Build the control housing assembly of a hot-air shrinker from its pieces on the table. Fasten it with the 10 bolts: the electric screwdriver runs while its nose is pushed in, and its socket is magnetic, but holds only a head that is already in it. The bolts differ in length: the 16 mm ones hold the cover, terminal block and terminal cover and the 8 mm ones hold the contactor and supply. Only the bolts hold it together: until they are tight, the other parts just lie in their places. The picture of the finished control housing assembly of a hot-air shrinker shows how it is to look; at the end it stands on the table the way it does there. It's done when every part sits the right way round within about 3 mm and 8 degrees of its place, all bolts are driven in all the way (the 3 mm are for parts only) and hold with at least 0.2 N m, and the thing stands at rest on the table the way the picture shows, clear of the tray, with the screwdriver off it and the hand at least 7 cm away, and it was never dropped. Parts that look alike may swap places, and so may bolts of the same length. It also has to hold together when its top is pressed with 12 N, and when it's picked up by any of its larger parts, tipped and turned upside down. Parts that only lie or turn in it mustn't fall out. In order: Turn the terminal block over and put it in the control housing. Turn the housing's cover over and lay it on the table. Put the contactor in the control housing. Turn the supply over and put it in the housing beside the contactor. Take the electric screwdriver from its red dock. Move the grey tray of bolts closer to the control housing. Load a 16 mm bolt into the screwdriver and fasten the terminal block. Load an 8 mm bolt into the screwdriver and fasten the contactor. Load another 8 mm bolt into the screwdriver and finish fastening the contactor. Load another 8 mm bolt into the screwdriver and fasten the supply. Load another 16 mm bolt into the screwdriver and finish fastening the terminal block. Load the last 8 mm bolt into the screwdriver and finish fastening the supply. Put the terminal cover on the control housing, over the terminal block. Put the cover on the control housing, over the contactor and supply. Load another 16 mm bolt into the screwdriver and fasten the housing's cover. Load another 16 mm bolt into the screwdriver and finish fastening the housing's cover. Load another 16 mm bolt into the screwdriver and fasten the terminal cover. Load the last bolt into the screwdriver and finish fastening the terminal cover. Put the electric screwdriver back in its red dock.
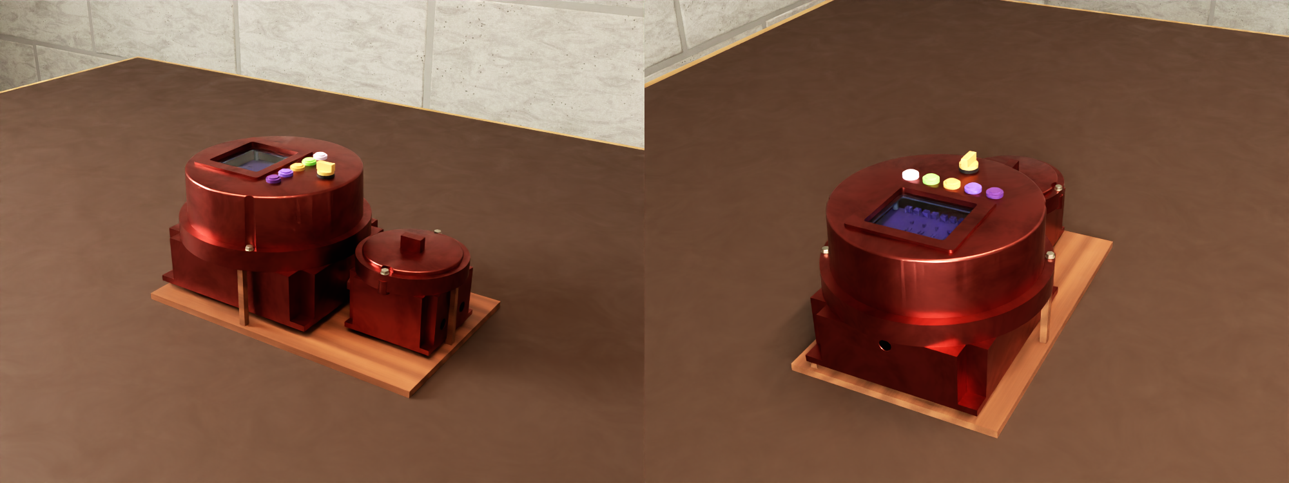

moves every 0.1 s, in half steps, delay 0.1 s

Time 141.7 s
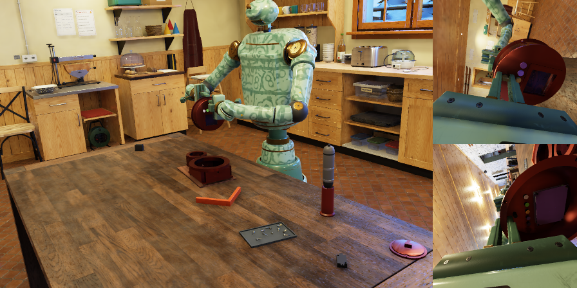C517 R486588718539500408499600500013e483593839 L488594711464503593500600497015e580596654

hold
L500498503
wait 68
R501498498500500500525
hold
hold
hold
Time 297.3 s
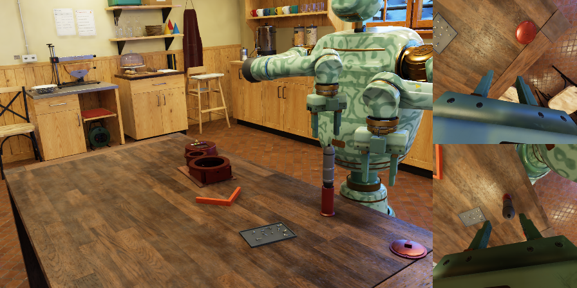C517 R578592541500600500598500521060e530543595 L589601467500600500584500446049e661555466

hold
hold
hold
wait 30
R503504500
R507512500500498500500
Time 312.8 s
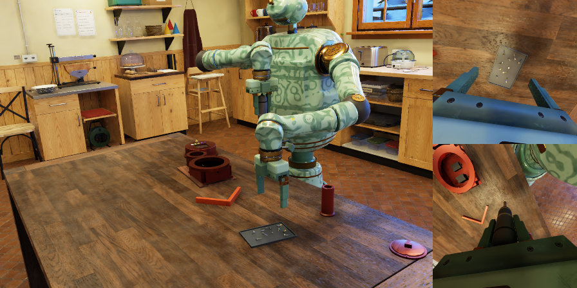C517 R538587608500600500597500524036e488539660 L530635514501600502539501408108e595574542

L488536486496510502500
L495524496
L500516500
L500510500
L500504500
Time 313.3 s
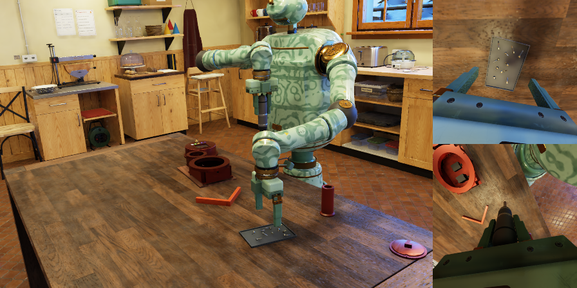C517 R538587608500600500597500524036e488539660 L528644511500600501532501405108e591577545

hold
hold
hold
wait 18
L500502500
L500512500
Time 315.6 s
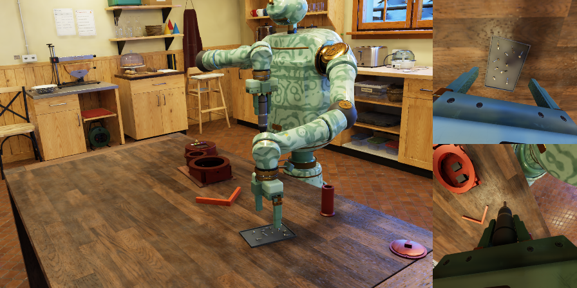C517 R538587608500600500597500524036e488539660 L528644511500600501532500405108e591577545

L500524500500502500500
L500536500
L499544502
L499540502
L502528501
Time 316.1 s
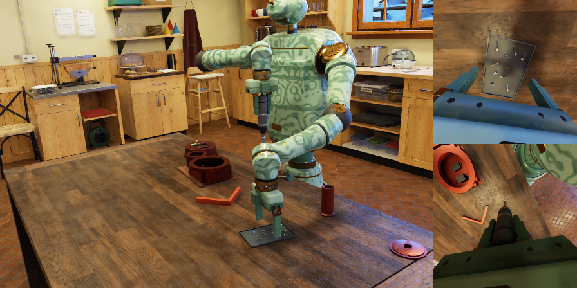C517 R538587608500600500597500524036e488539660 L527654511500600501532501405108e587580548

L502518501
L500510500
L500506500
L500504500
hold
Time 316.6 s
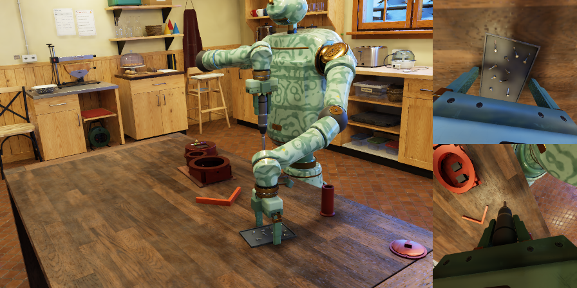C517 R538587608500600500597500524036e488539660 L527658511500600501532501405108e585581549

hold
L502498501500500500460
L502500501500500500460
L501498498500500500460
L500498500500500500490
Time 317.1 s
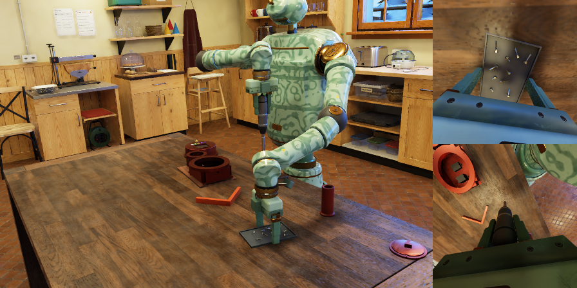C517 R538587608500600500597500524036e488539660 L527658511500600501532501405096e585581549

L500498500500500500490
L500490500500500500490
L500482500
L500470500
L499462502
L499460502
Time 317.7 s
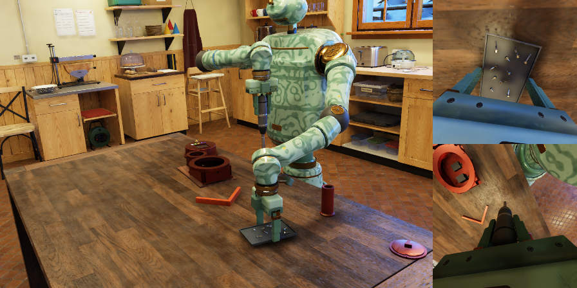C517 R538587608500600500597500524036e488539660 L527654511500600501532501405096e587580548

L502466501
L502478501
hold
hold
hold
hold
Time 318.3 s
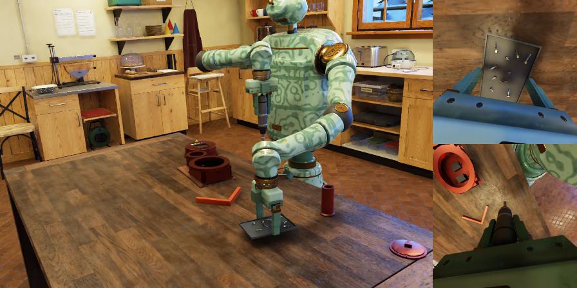C517 R538587608500600500597500524036e488539660 L527650511500600501531501405096e589579547

hold
R500496503
R494496511 L503492512
R485496519 L505492526
R468498536 L508494549
R451498551 L511494569
R439498564e449508570 L515496579
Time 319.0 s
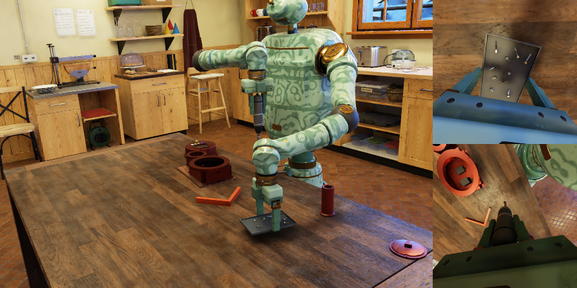C517 R531587614500600500597500524036e481539667 L529650521500600500532500405096e596581546

R432498569 L515496582500502500500
R430498572 L516496585
R428496574 L516494585
R431496573e466510594 L517494586
R431496573 L516496588
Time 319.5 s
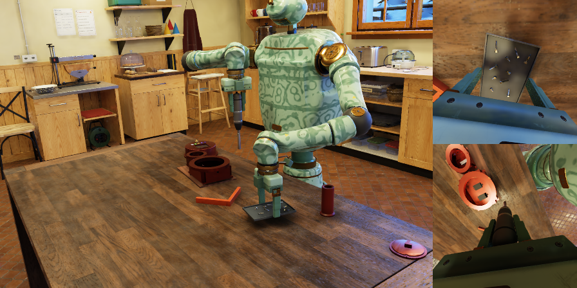C517 R512587633500600500597500524036e469541691 L533651543500600500531500405096e604583546

R431496573 L514496587
R433496572 L517496583
R430496572e493512601 L516496585
R431496571 L517496583
R435496566 L511494561
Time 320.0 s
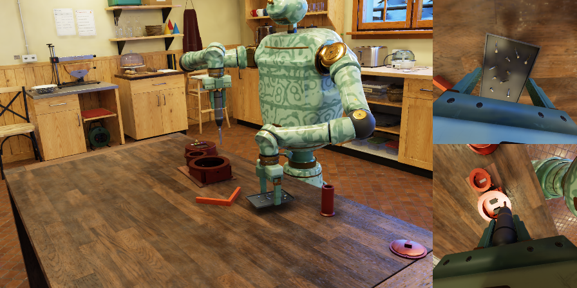C517 R493587652500600500597500524036e466544718 L537651565501600500531500405096e607586548

R441496558 L505496539502500501500
R454496543 L503496520
R473498529
R488498516
hold
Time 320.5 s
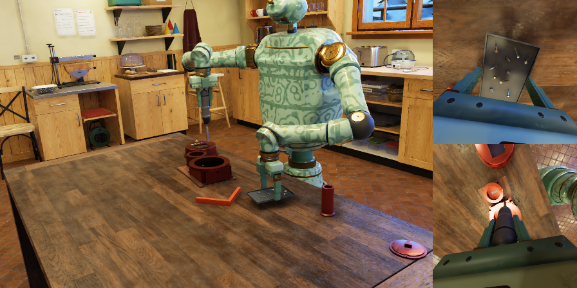C517 R483587662500600500597500524036e468545732 L538651570500600500531500405096e607587549

hold
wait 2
L502494501
L500504500
L500514500
L502516501
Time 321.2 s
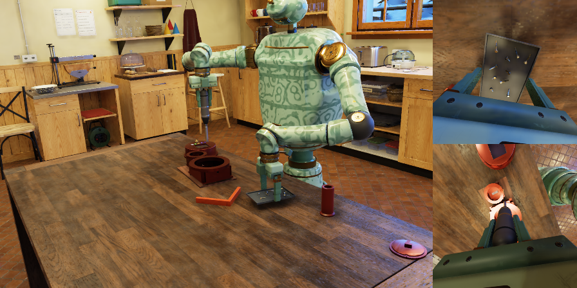C517 R483587662500600500597500524036e468545732 L538654570500600501531500405096e606588549

L503514500
L503508500
L502502501
R502496501 L500498500
L500498500
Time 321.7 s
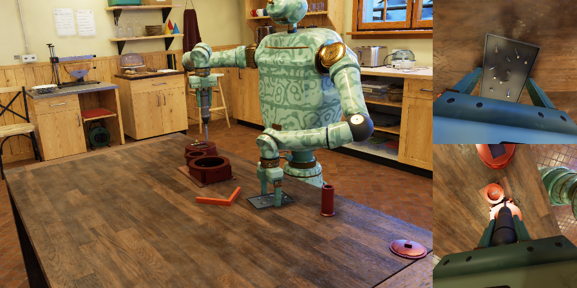C517 R483587662500600500597500524036e468545732 L538657570500600501531500405096e607589550

hold
L502496501
hold
L502500501500500500514
hold
hold
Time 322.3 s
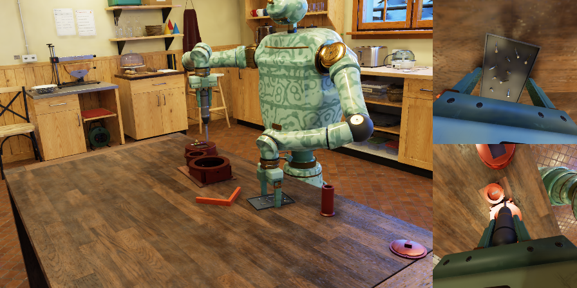C517 R483587662500600500597500524036e468545732 L538658570500600501531501405110e607589550

hold
hold
hold
hold
L500500500
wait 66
L502494501
L503484500
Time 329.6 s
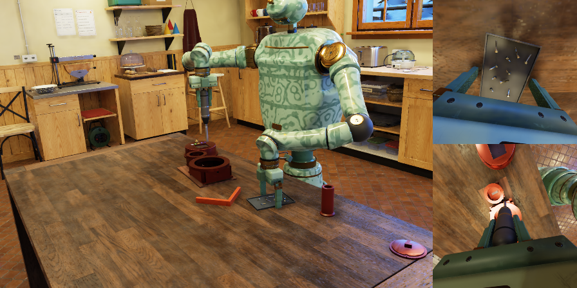C517 R483587662500600500597500524036e468545732 L538658570500600501531501405110e607589550

L501470498500502500500
L500458500500506500500
L500460500500518500500
L498474496500540500500
L498490496500560500500
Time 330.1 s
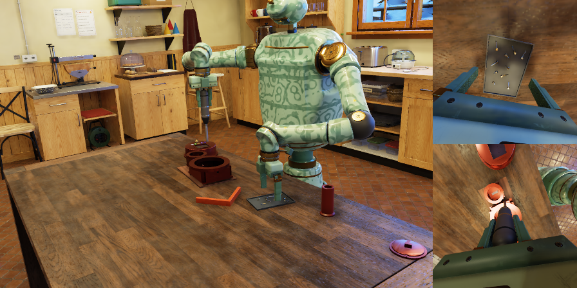C517 R483587662500600500597500524036e468545732 L538649569500600500521501402110e607585548

L495496496500578500500
L494496495500588500500
L494496495500594500500
L495496494500594500497
L493496492499596502507
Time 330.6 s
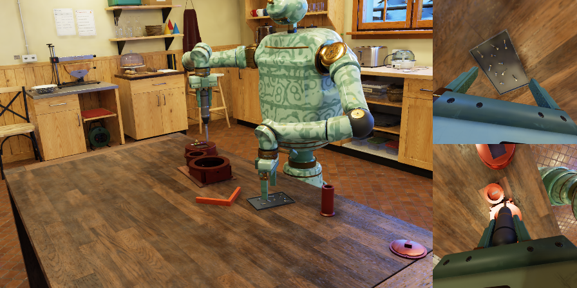C517 R483587662500600500597500524036e468545732 L536648568500600501446501416110e605584547

L493498492499594502475
L496498495500592500500
L495498496500586500460
L496498495499576502472
L498500496499568502460
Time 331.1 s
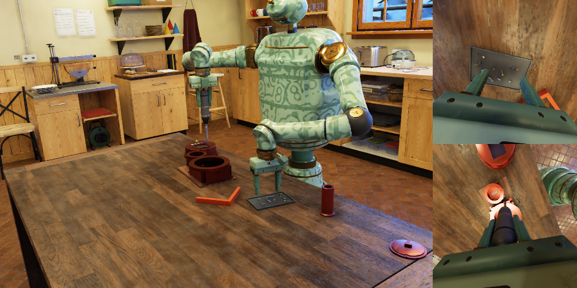C517 R483587662500600500597500524036e468545732 L535648567500600501403501477067e604583546

L498500496500568500471e497506500
L494500495500574500482
L494500495500582500500
L494498495500588500500
L496500495500588500500
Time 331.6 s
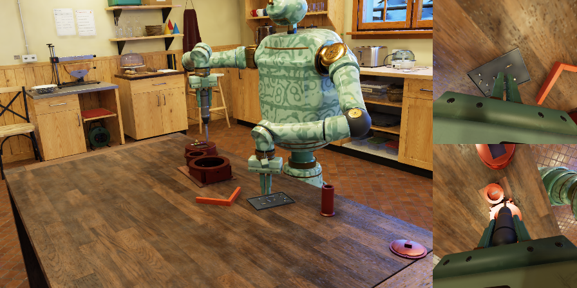C517 R483587662500600500597500524036e468545731 L533648565500600501414500552007e602584546

L496502495500576500500
L496506495499558502500
L498510496499538502500
L500516500500520500500
L502516501500508500500
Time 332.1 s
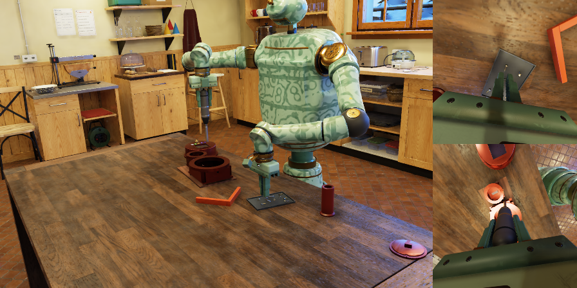C517 R483587662500600500597500524036e468545731 L532650564501600501454499589007e601584547

L502510501
hold
hold
L500498500
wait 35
L502500501
L500508500
